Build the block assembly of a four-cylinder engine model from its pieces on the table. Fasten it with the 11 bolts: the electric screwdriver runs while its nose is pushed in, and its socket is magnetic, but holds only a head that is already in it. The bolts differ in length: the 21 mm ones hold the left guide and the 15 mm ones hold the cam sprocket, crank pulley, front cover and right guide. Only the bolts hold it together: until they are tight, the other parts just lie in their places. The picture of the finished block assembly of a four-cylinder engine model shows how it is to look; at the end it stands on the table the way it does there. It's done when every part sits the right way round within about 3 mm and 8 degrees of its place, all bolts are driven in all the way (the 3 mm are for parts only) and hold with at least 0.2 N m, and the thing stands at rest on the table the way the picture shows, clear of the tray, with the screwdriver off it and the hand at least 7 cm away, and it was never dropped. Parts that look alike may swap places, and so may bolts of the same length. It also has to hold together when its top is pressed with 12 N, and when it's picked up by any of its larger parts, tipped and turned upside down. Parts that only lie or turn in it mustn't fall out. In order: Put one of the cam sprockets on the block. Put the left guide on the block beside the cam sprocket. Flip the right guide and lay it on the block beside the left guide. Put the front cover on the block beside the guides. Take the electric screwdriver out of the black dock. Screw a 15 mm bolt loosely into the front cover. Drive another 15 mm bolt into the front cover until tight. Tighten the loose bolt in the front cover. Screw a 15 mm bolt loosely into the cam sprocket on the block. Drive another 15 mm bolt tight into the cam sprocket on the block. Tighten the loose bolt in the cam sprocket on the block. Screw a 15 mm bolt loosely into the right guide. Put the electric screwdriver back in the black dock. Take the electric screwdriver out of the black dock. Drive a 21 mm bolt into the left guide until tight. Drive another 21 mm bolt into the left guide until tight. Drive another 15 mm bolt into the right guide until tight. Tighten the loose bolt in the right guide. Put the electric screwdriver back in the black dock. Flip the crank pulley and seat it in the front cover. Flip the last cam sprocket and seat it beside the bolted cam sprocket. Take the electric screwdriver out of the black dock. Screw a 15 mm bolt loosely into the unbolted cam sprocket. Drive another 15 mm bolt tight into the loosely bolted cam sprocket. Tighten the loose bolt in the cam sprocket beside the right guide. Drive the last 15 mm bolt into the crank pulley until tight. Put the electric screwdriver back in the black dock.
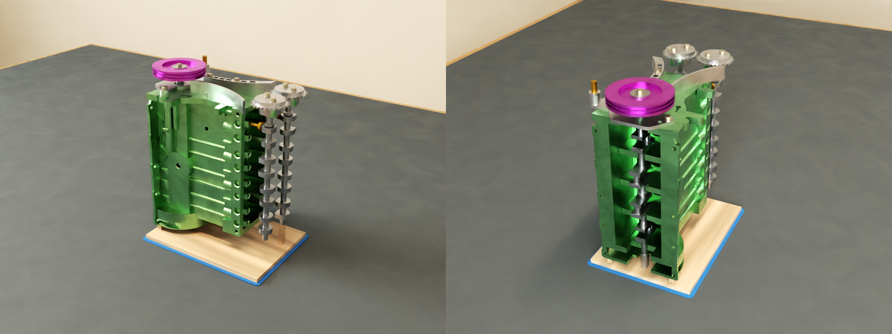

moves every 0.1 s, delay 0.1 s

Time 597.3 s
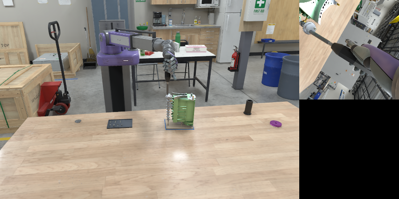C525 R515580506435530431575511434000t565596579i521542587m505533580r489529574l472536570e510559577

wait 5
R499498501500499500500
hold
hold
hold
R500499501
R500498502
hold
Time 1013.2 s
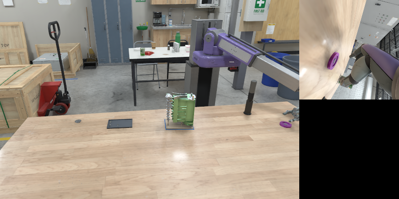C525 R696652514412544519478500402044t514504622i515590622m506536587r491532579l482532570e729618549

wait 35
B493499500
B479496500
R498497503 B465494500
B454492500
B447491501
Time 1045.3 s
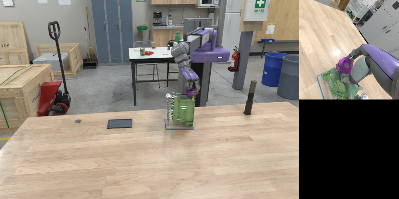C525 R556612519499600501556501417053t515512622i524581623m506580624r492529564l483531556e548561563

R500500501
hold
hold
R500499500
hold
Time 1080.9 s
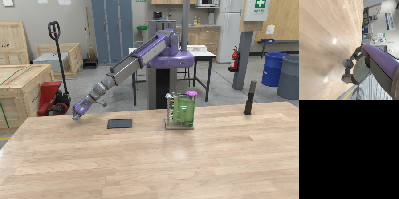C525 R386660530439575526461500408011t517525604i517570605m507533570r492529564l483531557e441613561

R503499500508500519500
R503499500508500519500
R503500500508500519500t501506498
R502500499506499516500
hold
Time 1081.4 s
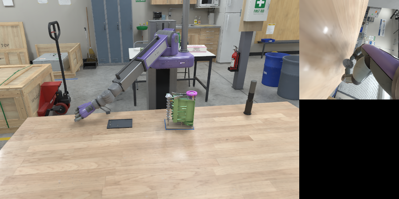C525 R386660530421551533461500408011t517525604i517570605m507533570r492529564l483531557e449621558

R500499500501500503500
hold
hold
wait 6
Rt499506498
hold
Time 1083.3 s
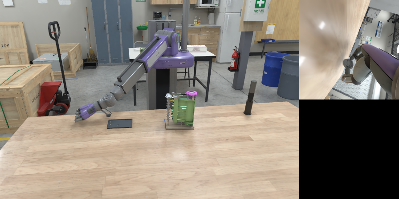C525 R386660530417544534462500408011t517525604i517570605m507533570r492529564l483531557e451624557

hold
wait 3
Rt500506498
hold
Ri502492496
hold
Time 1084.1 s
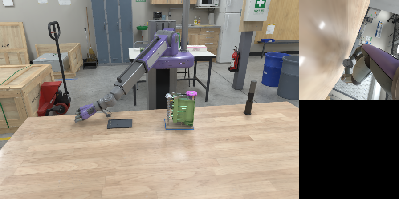C525 R386660530417544534462500408011t518525604i517570605m507533570r492529564l483531557e451624557

R501500501
hold
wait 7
R500500500
hold
hold
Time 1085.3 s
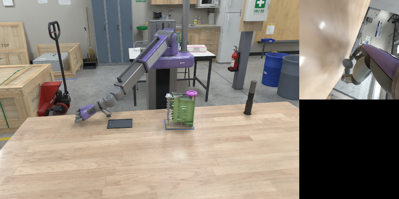C525 R386661530417544534462500408011t518525605i518570605m507533570r492529564l483531557e451625557

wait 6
R501500501t500507498
hold
hold
R500500500
hold
hold
hold
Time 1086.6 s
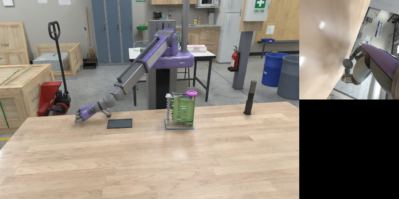C525 R386661530417544534462500408011t517525605i518570605m507533570r492529564l483531557e451625557

hold
Ri501493497
hold
R501500500
R503501499
R506501498
R509500497t502506498i501493497
R511500496t501503499i500497499r500500499
R512500496t499500500i500501500r500500501
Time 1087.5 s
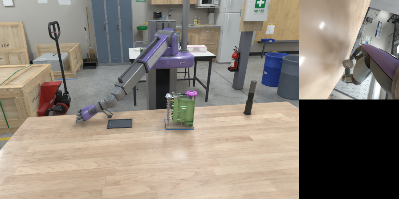C525 R389661529417544534462500408011t517525605i518570605m507533570r492529564l483531557e453625556

R512500496t499499500r499500500
R512499496r500500499
R512499496t500497500i500503500m500500505r500500503l500500503
R512499496t500494501i499507500m500502509r500501507l500500505
R508494496t500494502i499507500m500502509r499501506l500501510
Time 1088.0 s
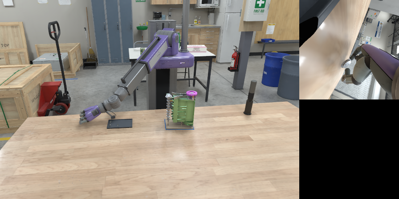C525 R395661527417544534462500408014t516523605i518572605m507532573r492529566l482531558e459625555

R504487498m500503509l500501505
R501482500m500502507r500501503
R501480501m500502506r500501503l500501502
R500485501r500501503l500501503
R500492501r500501505l500501505
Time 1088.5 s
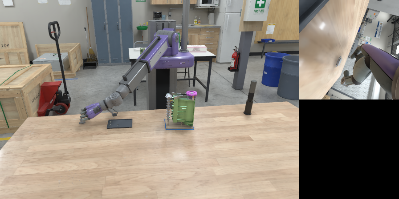C525 R396655526417544534462500408024t516518607i517578605m507536585r492530573l482532565e460620554

Rr500501503l500501502
R500499500r500500502l500500504
hold
hold
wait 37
R500499501498501497500t500501499
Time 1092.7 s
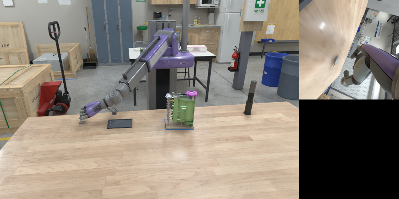C525 R396654526417544534462500408025t516518607i517578605m507537586r492531578l482532571e460618555

R498499501494503492500t500504499i500497500m500499499r500500499l501500499
R497498502491504487500t500507499i500493499m500498496r500499496l501499497
R497498501490505485500t500510498i501490498m500498496l502499496
R497498501490505485500t500498500i500501501m499501502r500500501l500501501
R497499502490505485500m499501503l500501502
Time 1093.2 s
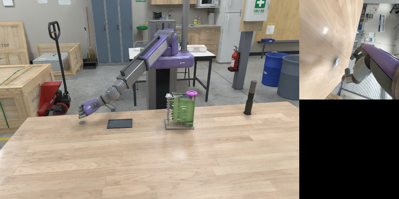C525 R396654526430564532455496411012t516525605i517571604m507535583r492530576l483531568e455612555

R496499502489505485500
R497499502489505484500t500498500m500501501l500500502
R496499502489505484500
R497499501489505485500
R497500502489505485500m500500501
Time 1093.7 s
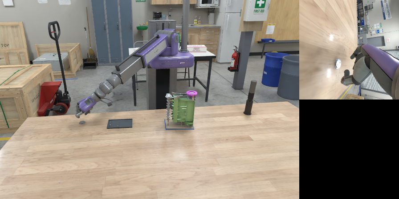C525 R394655527452585524446493416021t516520605i517576606m506536586r492531578l482532571e446605559

R497500503490505484500
R496499503490505484500
R496500503490505485500
R497500502490505486500
R497500502491504488500
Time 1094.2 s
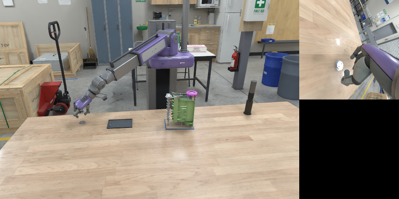C525 R394656527475596512438494422021t516520605i517576606m506536587r492531578l482532571e438602562

R498499502493503491500
hold
hold
hold
hold
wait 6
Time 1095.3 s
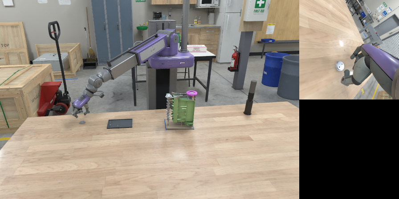C525 R393656528485599505435494425021t516520605i517576606m506536587r492531578l482532571e433601566

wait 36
R501504500500501500500
R501513499500504499500
R502520498500505499500
R502521499500504500500
R501517500
R500513501
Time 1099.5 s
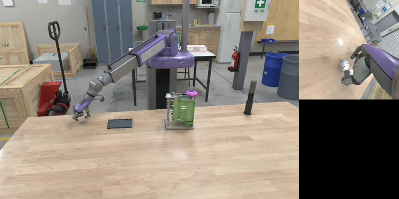C525 R394664527486599506430495428021t516520605i517576606m506536587r492531578l482532571e434608564

R500508502
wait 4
Rt500499500
hold
Rt500501500i500499500
R501500500t500504499i500495500
hold
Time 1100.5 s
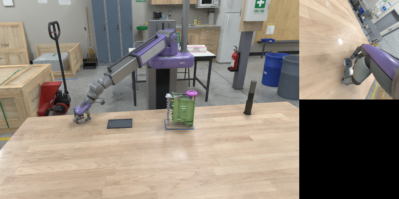C525 R394667527486599506430495428020t517520605i517576606m506536587r492531578l482532571e434610564

R501501500t501504499i501495500
R500501500t501503499i501495499
R500501500t501503500i501497500
Rt500499500i500498499
Rt500502499i500496498m500499498r500500498l501500499
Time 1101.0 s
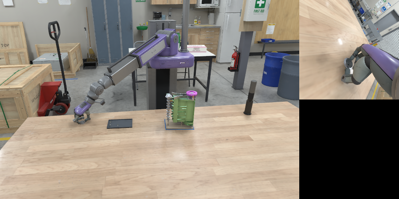C525 R394667527486599506430495428014t517524604i517571606m506536587r492531578l482532571e434610564

Rt500503499i500495498m500498496r500499496l501499497
Rt500504499m500498496l501499496
Rm500498496r500499496l501499496
Ri501496499m501498496r500499496l501500497
Rm501499496r500499496l501500497
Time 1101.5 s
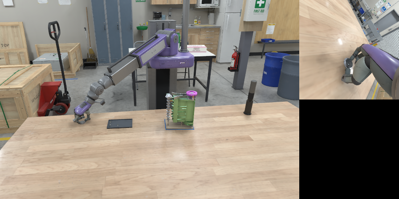C525 R394667527486599506430495428011t517525604i517570605m506533581r492530574l483531565e434610564

Rr500499496
Rm500500497r500499496l501500498
Rr500500497
Rm500500497
R501499500r499500498
R501497500m500500499
R500495500r499500498
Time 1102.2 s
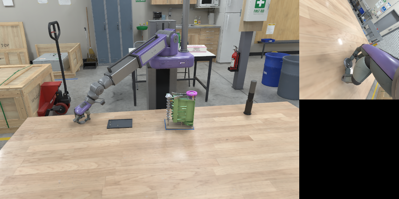C525 R394667527486599506430495428011t517525604i518570605m507533576r492529570l483531562e434610564

R500494500
R500494501l501500500
R500494501
R500494501
R501494500
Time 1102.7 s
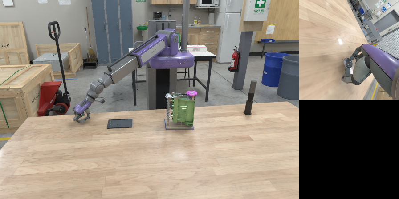C525 R394665527486599506430495428011t517525604i518570605m507533576r492529569l483530561e434608564

Rr500501498
hold
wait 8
Rt501503499
hold
hold
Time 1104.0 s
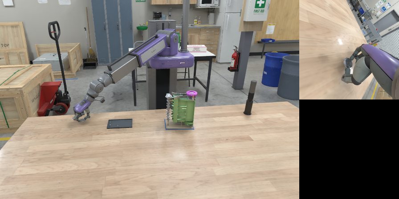C525 R394664527486599506430495428011t517525604i518570605m507533576r492530569l483530561e434607564

Ri500496499
hold
hold
Rt500504499i501495499
Rt500505498i501494498m500500499r500500498l501501500
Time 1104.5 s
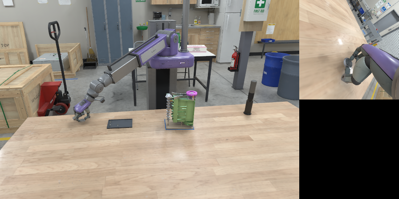C525 R394664527486599506430495428011t518525604i517570605m507533576r492530569l483530561e434607564

Rt500506498i501493498m500500497r500500496l501500498
Rm500500496
Rm500500496r500500496l500500498
hold
Rr499500497l501500499
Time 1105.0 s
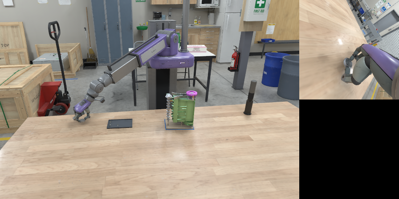C525 R394664527486599506430495428011t518526604i517569606m507533571r492529564l483530557e434607564

hold
Rm500499499
hold
Rt499506498r500500499
Ri501492497
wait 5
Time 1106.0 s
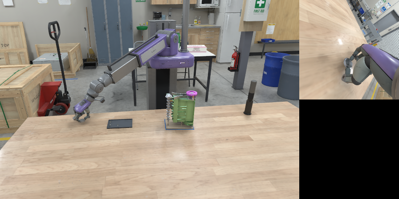C525 R394664527486599506430495428010t517526604i517570606m507532570r492529564l483530557e434607564

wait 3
R502495501
R505488501500498500500
R513484501501494501500
R524485501502489501500
R533485500503485502500
R537485500503483501500
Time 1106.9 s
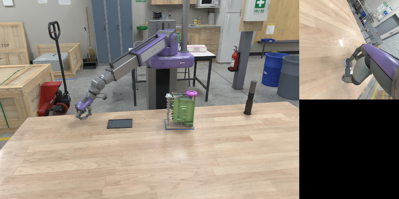C525 R400658527484599507438495422010t517526604i517570606m507532570r492529564l483530557e440601566

R539484498503483501500
R540483497503483500500
R542482496503483499500
R543482495502482499500
R542482495502482499500
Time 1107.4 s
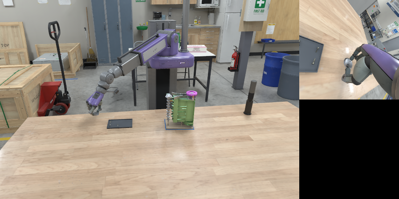C525 R420650526481598507463499407010t517526604i517569606m507532570r492529564l483530557e453593569

R541482494502482498500
R540481494502483498500
R541481494501483498500
R542481495501483498500
R542480496500483498500
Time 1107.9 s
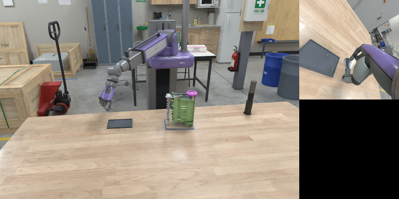C525 R438642523480598504490502401010t517526604i517569606m507532570r492529564l483530557e462586569

R540479496500483498500t501505498
R539479496500482498500
R539479495500482498500
R539479495500483498500
R539479496500483498500
